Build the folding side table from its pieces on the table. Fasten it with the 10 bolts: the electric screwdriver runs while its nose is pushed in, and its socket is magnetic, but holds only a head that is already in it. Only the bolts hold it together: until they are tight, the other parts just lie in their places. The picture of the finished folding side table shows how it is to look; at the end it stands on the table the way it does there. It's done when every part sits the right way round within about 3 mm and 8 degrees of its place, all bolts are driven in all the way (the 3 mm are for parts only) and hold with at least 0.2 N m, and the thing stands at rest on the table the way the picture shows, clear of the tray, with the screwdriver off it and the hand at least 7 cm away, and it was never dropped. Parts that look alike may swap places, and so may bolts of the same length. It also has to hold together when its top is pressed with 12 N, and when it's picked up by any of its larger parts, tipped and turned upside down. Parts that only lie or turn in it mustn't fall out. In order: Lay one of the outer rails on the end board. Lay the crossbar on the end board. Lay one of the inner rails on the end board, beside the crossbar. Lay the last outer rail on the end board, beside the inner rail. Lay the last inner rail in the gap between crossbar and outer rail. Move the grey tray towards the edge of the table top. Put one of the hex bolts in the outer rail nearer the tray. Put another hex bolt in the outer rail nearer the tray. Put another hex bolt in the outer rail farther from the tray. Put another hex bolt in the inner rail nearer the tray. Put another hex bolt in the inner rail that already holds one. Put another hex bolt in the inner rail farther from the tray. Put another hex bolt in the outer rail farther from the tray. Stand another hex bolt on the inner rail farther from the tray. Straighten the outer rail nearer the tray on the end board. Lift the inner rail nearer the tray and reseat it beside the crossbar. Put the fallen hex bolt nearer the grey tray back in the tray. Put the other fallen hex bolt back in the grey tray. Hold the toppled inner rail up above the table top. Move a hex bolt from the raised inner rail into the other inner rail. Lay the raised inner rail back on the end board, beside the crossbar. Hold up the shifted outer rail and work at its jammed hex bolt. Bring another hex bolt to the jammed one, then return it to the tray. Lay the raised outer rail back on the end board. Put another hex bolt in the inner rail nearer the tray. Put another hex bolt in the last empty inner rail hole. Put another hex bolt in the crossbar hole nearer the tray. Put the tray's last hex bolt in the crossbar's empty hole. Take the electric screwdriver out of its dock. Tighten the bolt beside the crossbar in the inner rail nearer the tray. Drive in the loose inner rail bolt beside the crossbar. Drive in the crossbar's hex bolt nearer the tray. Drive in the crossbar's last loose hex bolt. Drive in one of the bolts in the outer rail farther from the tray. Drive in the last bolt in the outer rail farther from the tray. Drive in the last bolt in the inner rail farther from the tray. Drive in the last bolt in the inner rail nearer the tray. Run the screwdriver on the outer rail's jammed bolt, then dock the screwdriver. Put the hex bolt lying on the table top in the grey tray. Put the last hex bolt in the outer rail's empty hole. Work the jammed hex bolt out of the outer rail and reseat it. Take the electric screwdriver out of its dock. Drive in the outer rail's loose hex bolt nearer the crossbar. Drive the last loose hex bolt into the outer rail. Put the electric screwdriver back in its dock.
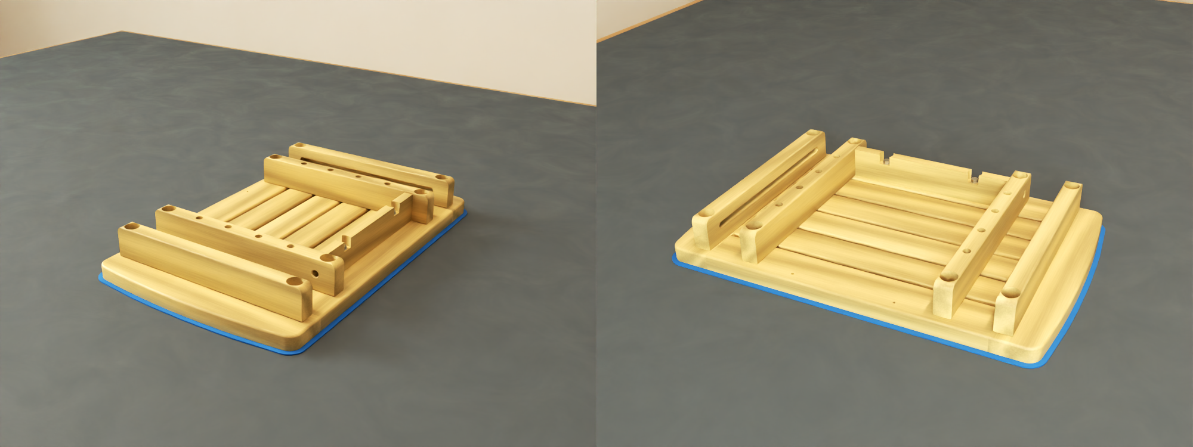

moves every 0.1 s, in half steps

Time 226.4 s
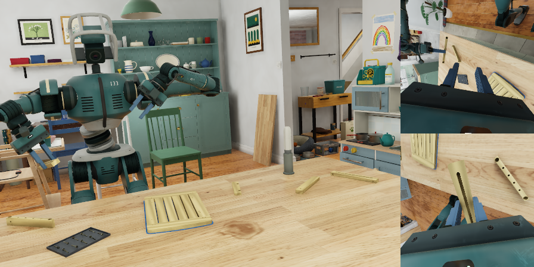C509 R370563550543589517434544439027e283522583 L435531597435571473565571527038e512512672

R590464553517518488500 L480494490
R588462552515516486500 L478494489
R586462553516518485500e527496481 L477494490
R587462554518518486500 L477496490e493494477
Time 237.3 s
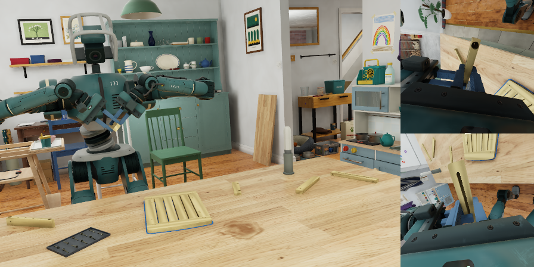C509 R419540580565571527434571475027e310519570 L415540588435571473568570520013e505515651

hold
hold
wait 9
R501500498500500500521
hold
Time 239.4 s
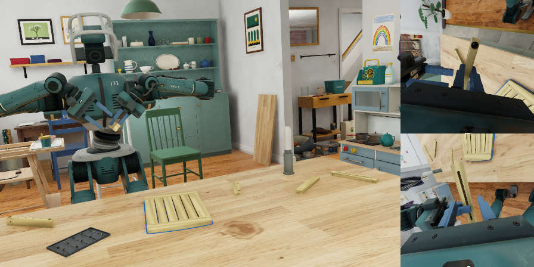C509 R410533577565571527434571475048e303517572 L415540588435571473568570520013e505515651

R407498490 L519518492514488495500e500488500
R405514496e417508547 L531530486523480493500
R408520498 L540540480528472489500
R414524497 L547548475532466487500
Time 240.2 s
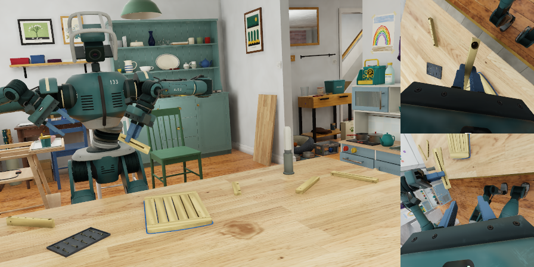C509 R376538575566571527434571475048e274517591 L432557580457588482556542571013e503513647

R496502499e499506502 L550552478526460485500
L549548475523458483500
L549556479523458483500
L545552477522456481500
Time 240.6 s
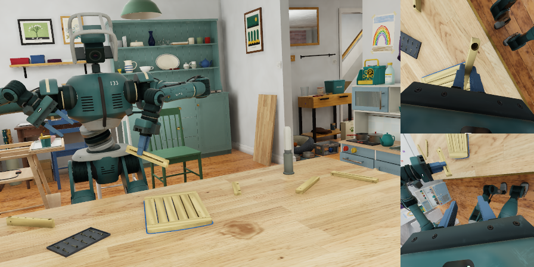C509 R376538575565571527434571475048e274518591 L442568575472595489534521592013e500512643

L544554478520456480500
L543552480516456479500
L542554481515456481500e476502472
Re500500500 L539556482512458481500
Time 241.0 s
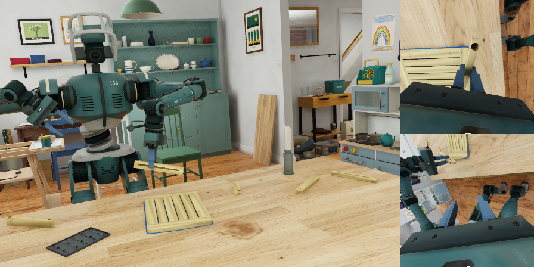C509 R376538575565571527434571475048e274517591 L450578571487599495508506600013e495513637

L536558482509462482500
L530558487506472485500
R500498500 L523548490504482491500e484512485
L514538495
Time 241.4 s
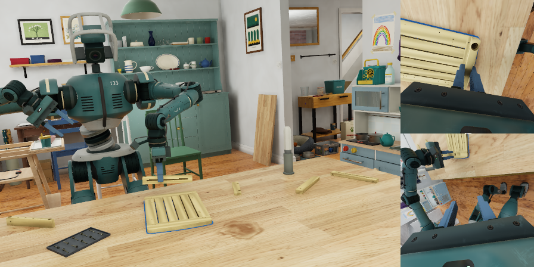C509 R376538575565571527434571475048e274518591 L458592567500600501482499598013e491517632

L508524496500498497500
L503512500
L500504500
hold
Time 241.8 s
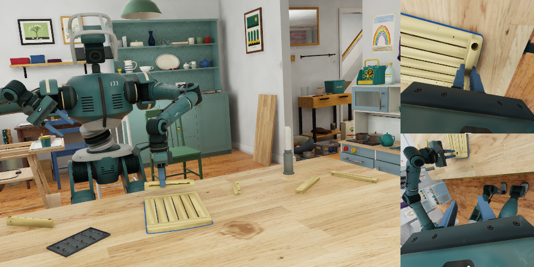C509 R376538575565571527434571475048e274518591 L459595567501600500481500598013e490519631

hold
hold
hold
L500500500
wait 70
L502502497
L504504495
L501506496
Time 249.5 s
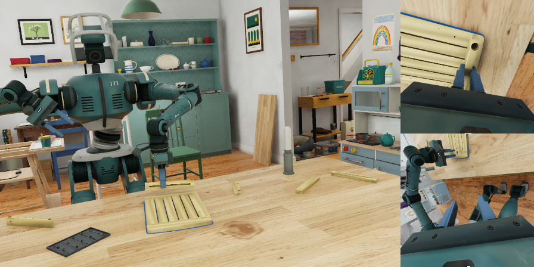C509 R376538575565571527434571475048e274518591 L459596566501600501481500598013e490519631

L500510500
L500512500
L502512501
L500512500
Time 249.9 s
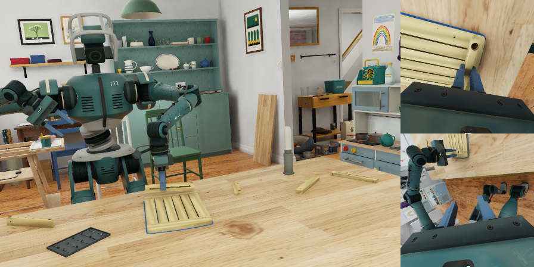C509 R376538575565571527434571475048e274518591 L459598566501600500481500598013e489520631

L500512500
L498512499
L500510500
L501510498
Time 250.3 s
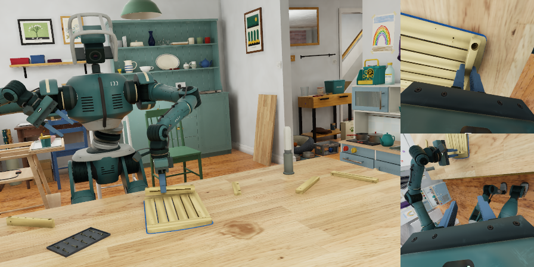C509 R376538575565571527434571475048e274518591 L459601566501600500481500598013e489522631

L501510498
L500510500
L499510502
L499512502
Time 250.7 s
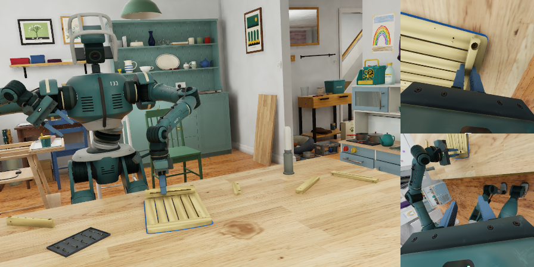C509 R376538575565571527434571475048e274518591 L459602566502600500481500598013e488522630

L499512502
L499510502
L500510503
L500510503
L500512503
L500500500
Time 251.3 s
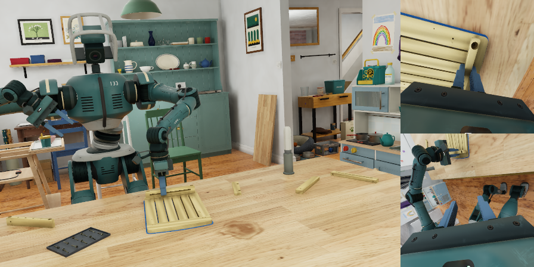C509 R376538575565571527434571475048e274518591 L459603566502600500481500598013e488523630

hold
hold
hold
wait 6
L500500500
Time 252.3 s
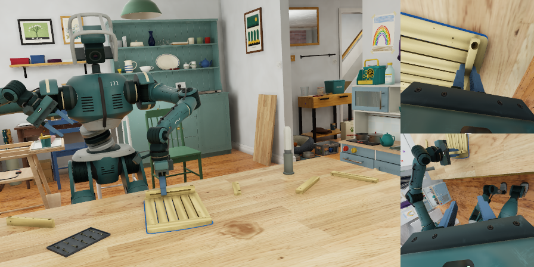C509 R376538575565571527434571475048e274518591 L459603566501600501481500598013e488523630

L499496502
L499492502
L500492500
hold
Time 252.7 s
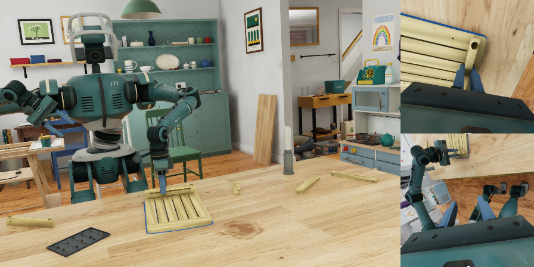C509 R376538575565571527434571475048e274518591 L459602566501600500481500598013e488523631

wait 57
L502500501
hold
L502502501
L502504501
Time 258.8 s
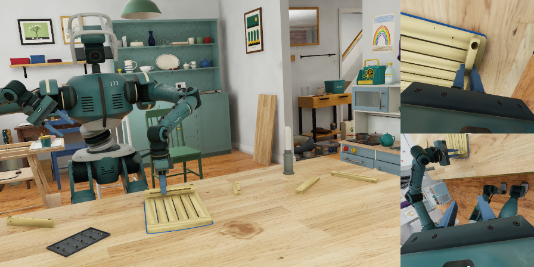C509 R376538575565571527434571475048e274518591 L459602567501600500481500598013e489523631

L502506501
L500506500
L500506500
L500506500
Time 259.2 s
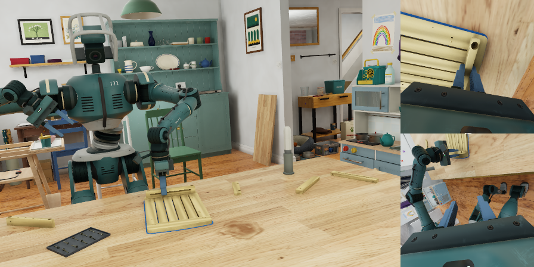C509 R376538575565571527434571475048e274518591 L460603567501600500481500598013e488523631

L499506502
L500506500500500503500
L500506500
L500508500
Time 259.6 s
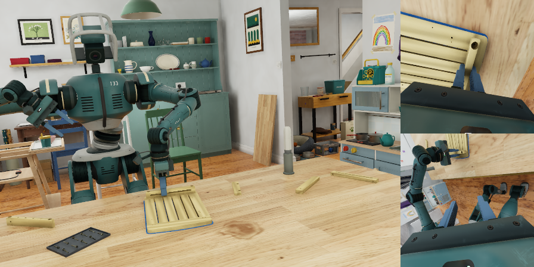C509 R376538575565571527434571475048e274518591 L460604567501600501481500598013e488524631

L499510502
L500500500500500500500
hold
hold
hold
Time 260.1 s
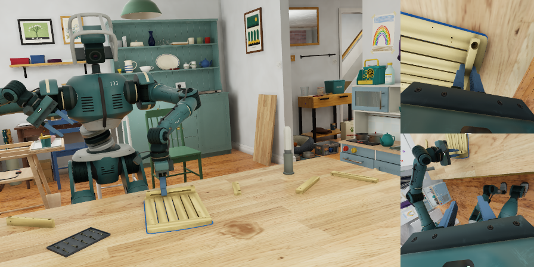C509 R376538575565571527434571475048e274518591 L460604567501600501481500598013e488524631

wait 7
L499500502500500503500
hold
hold
L498502499
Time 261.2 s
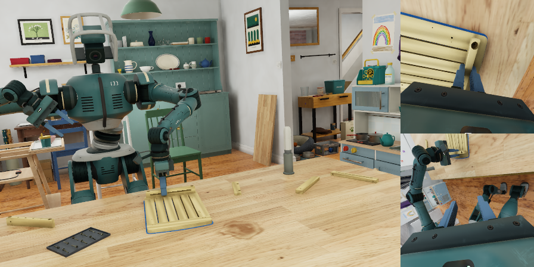C509 R376538575565571527434571475048e274518591 L460603567500600501481499598013e488524631

L500502500
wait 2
L500502500
L500504500
hold
L500506500
L500508500
hold
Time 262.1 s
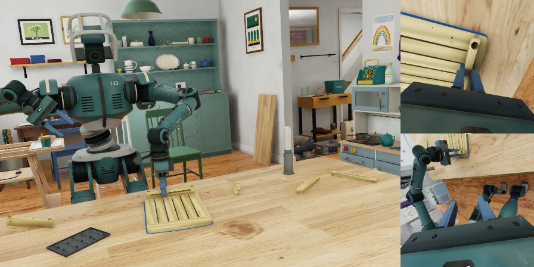C509 R376538575565571527434571475048e274518591 L460604567501600501481499598013e488524631

L500510500
hold
L500502500500500500500
hold
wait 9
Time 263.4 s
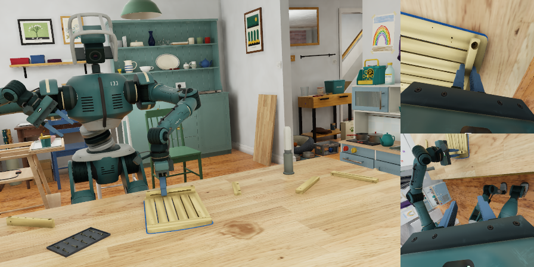C509 R376538575565571527434571475048e274518591 L460604567501600501481499598013e488524631

L500498500499500502500
L500492500
L500490500
hold
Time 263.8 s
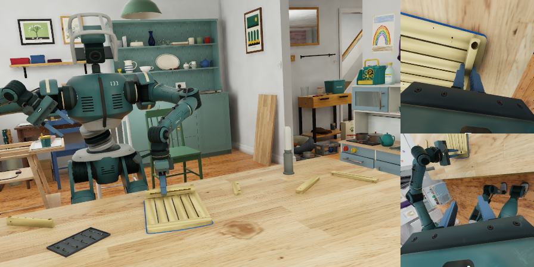C509 R376538575565571527434571475048e274518591 L459602567500600500481500598013e489523631

hold
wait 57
L500502500
L502502501
hold
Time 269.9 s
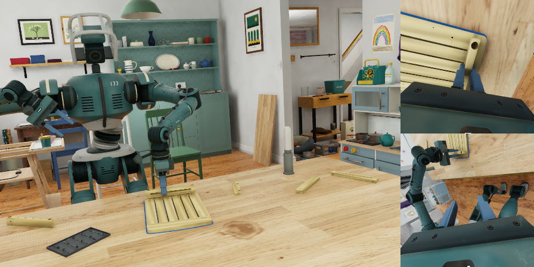C509 R376538575565571527434571475048e274518591 L460603567500600500481500598013e489523631

hold
hold
L500504497
L498506499
L499506502
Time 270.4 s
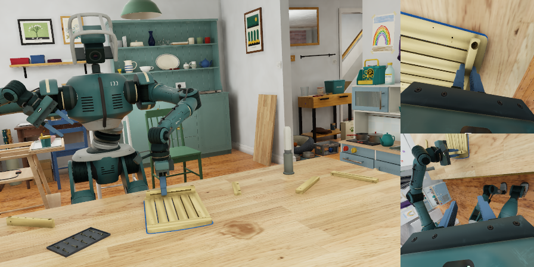C509 R376538575565571527434571475048e274518591 L459603567500600500481500598013e489524631

hold
L500504500
L500506500
L500508500
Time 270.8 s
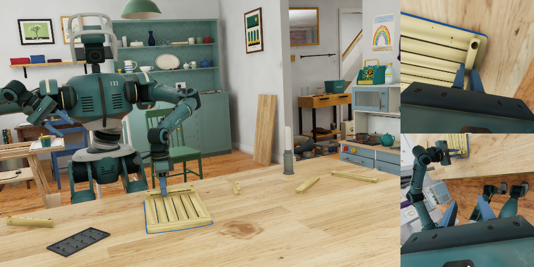C509 R376538575565571527434571475048e274518591 L460604567501600500481500598013e488524631

L500510500
hold
L500500500
hold
hold
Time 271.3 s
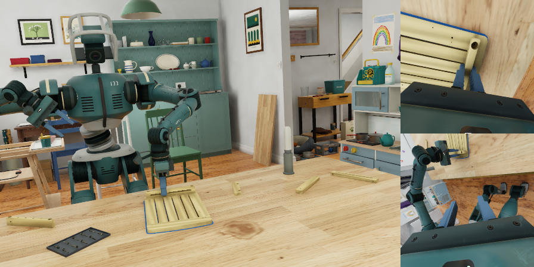C509 R376538575565571527434571475048e274518591 L460603567501600500481500598013e489524631

L500502500
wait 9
L499502502
hold
hold
L500502500
hold
L502502501
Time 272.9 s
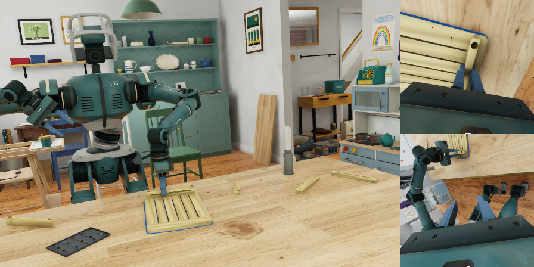C509 R376538575565571527434571475048e274518591 L460604567501600500481500598013e488524631

hold
L500504500
hold
L500506500
L500508500
L500510500
L499512502
hold
L500502500
hold
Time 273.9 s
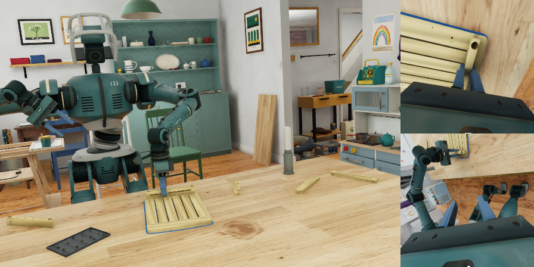C509 R376538575565571527434571475048e274518591 L460604567501600500481500598013e488524631

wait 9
L500504500
L500506500
hold
hold
L500508500
hold
L502508501
L500508500
L500508497
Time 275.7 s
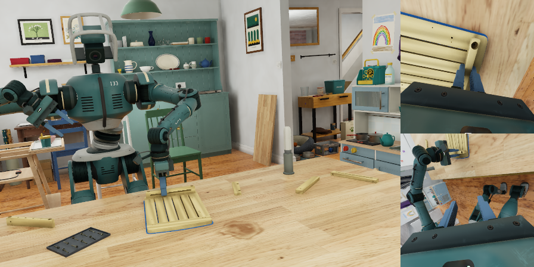C509 R376538575565571527434571475048e274518591 L460604567501600500481500598013e488524631

L498508499
L499508502
L498506503
hold
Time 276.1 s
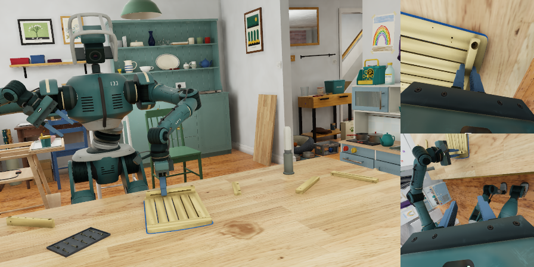C509 R376538575565571527434571475048e274518591 L459604567501600500481500598013e489524631

hold
L500508503
L502508504
hold
L503508502
L504508501
hold
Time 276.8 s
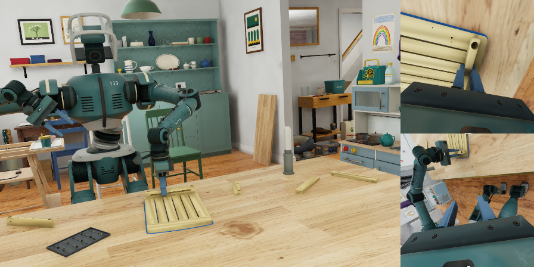C509 R376538575565571527434571475048e274518591 L459604567501600500481500598013e489524631

L506508499
L505508496
hold
L502508497
L501508496
hold
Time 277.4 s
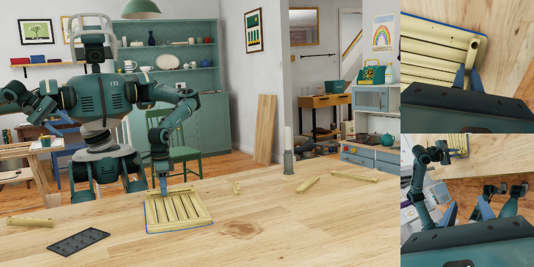C509 R376538576565571527434571474048e274518591 L460604567501600501481499598013e488525631

L498508496
L497506498
hold
L494506498
L492506501
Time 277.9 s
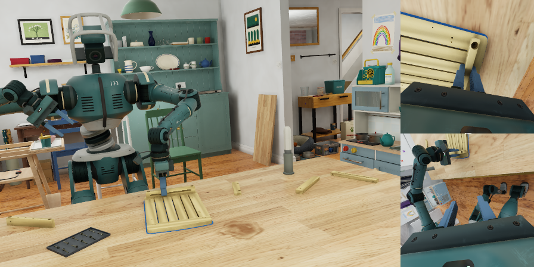C509 R376538575565571527434571475048e274518591 L460604567501600501481499598013e488525631

L493506502
hold
L494506505
hold
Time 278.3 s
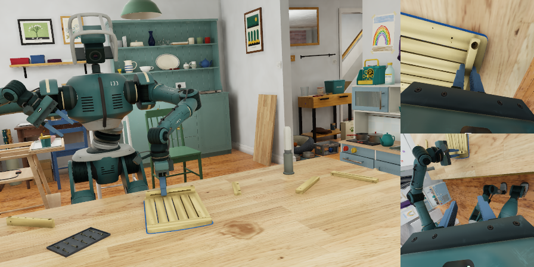C509 R376538575565571527434571475048e274518591 L459604567501600500481501598013e489525631

L494508508
L497508508
L498508509
hold
L500508510
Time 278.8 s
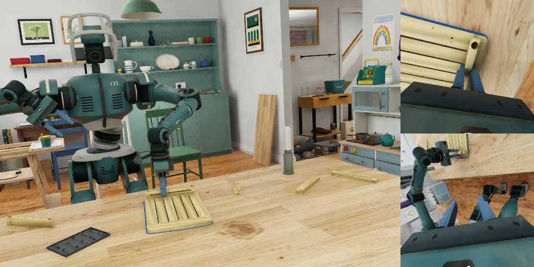C509 R376538575565571527434571475048e274518591 L459604567501600499481501598013e489525632

L503510510
L504510508
L507510508
L508510506
L509510504
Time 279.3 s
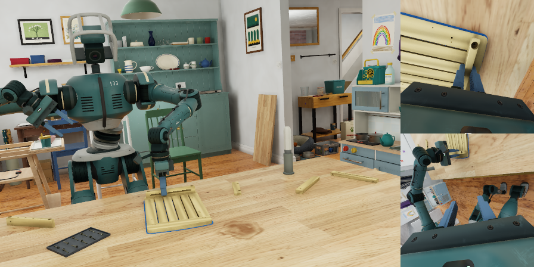C509 R376538575565571527434571475048e274518591 L459604567501600499481501598013e489525632

L510510503
L512510501
L513510500
L512510497
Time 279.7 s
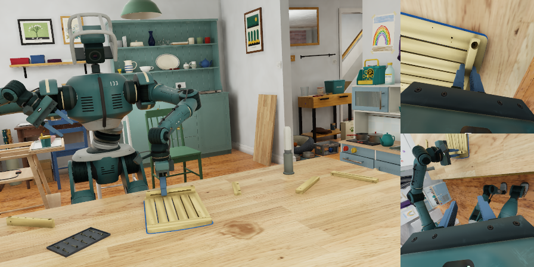C509 R376538575565571527434571475048e274518591 L460604567500600500481500598013e489525631

hold
L510508497
L507508498
L504508498498498499500
L503506500498496499500
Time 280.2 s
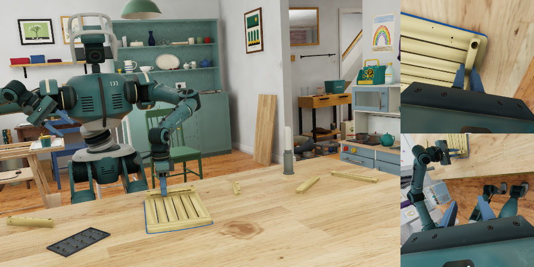C509 R376538575565571527434571475048e274518591 L460604567500600501481499598013e488525631

L500506500
L499506502500498500500
L499506502500502500500
L499506502500506500500
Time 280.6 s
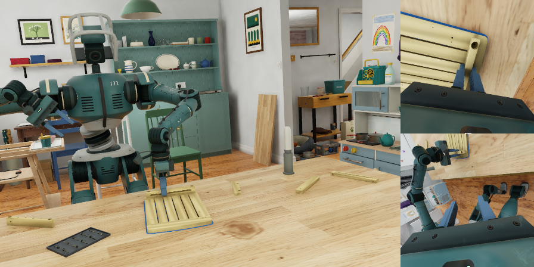C509 R376538575565571527434571475048e274518591 L460604567500600500481500598013e489525631

L497508500
L496508502
hold
L494508501
L492506501503504500500
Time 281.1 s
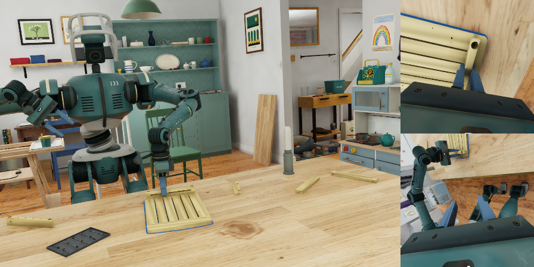C509 R376538575565571527434571475048e274518591 L459604567500600500482500598013e489525631

L489506504
hold
L486508505
L484508508
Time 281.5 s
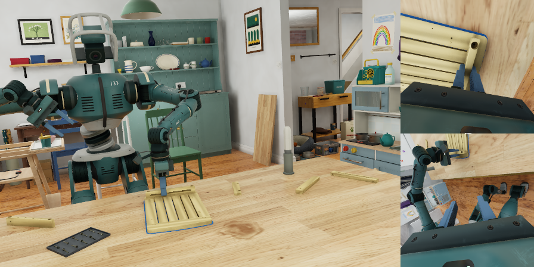C509 R376538575565571527434571475048e274518591 L459604567501600500482500598013e489525631

L484508511
L488508509500502503500
L492508507
L494508505501500506500
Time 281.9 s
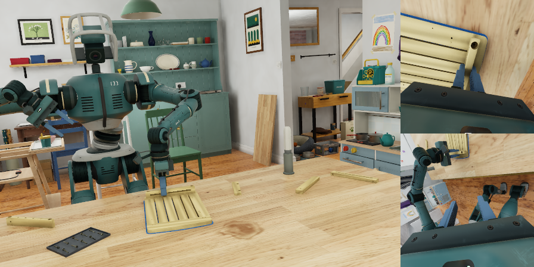C509 R376538575565571527434571475048e274518591 L459604567501600498482502598013e489525632

L496506502
L497504500502498504500
L498500499500496503500
hold
